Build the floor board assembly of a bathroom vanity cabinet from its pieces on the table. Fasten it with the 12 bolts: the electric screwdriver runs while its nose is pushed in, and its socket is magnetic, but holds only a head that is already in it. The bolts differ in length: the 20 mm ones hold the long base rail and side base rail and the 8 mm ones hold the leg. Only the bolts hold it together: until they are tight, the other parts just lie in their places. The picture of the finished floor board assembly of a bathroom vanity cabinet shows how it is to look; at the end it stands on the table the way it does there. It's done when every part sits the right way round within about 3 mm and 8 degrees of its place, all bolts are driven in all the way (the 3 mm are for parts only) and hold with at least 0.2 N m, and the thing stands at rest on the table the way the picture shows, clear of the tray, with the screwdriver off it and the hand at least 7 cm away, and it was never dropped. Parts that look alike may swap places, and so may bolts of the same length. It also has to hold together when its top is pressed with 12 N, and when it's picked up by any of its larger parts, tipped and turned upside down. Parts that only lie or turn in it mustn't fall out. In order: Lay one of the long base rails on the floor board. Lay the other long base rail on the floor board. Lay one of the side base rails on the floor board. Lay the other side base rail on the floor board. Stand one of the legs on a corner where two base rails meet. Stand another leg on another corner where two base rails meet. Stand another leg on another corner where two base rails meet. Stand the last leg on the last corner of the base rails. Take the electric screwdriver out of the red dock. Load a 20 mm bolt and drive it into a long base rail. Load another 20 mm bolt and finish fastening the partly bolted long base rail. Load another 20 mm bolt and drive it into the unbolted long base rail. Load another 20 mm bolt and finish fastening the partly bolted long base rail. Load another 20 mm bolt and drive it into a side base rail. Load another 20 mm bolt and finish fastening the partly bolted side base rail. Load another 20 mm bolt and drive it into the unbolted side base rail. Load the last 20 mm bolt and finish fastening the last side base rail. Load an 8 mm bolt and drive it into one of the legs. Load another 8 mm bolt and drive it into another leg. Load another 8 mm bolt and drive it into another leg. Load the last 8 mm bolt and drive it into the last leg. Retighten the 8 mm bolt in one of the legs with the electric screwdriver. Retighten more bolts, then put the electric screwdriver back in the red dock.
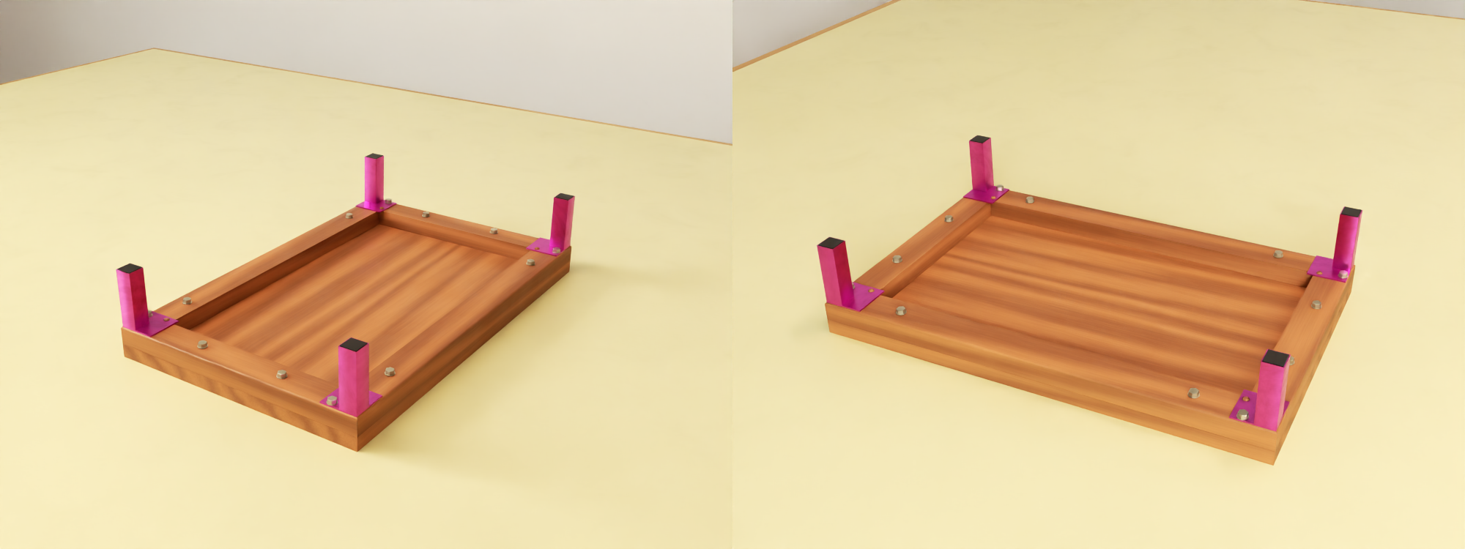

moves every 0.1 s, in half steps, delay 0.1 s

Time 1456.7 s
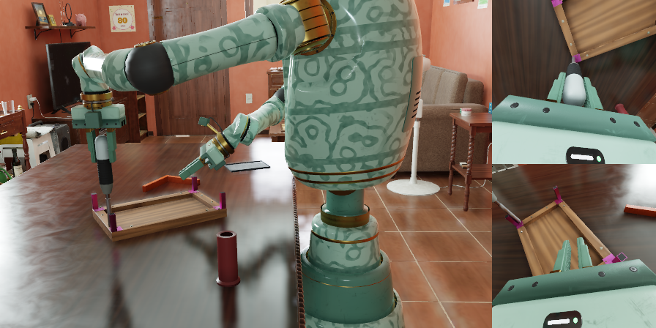C514 R449597592419558494492500600014e529555660 L412570539501600504600499492032e456514480

hold
hold
L503498500
hold
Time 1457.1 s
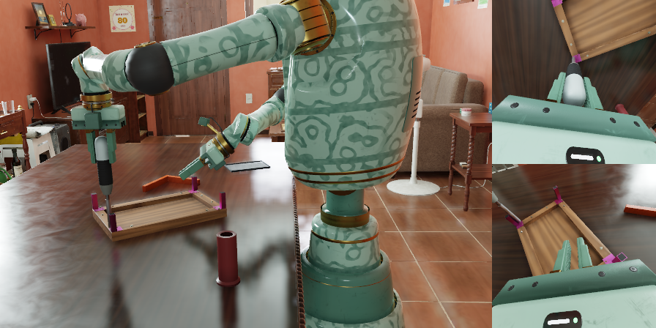C514 R449597592419558494492500600014e529555660 L412571539502600504600499492032e455514480

hold
hold
hold
hold
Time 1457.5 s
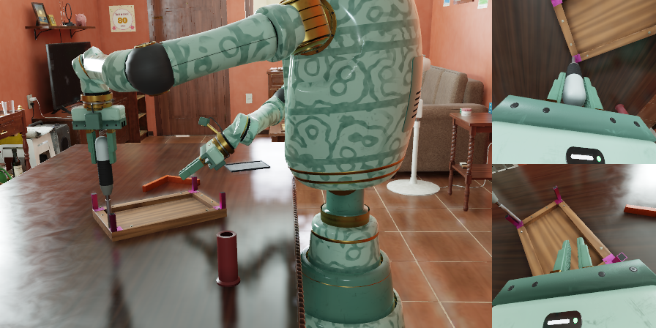C514 R449597592419558494492500600014e529555660 L412571539501600504600499492032e456514480

hold
hold
hold
hold
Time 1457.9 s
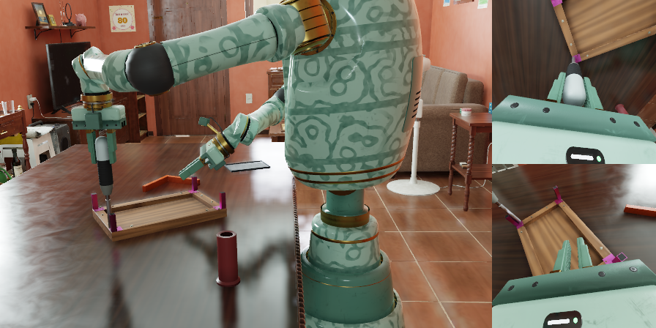C514 R449597592419558494492500600014e529555660 L412571539501600504600499492032e456514480

L500502500
L500508500
L501512501
L503512500
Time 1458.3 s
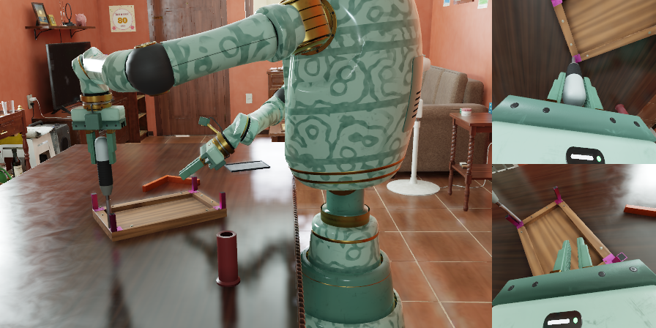C514 R449597592419558494492500600014e529555660 L412571539501600504600499492032e456514481

hold
hold
L500508500
hold
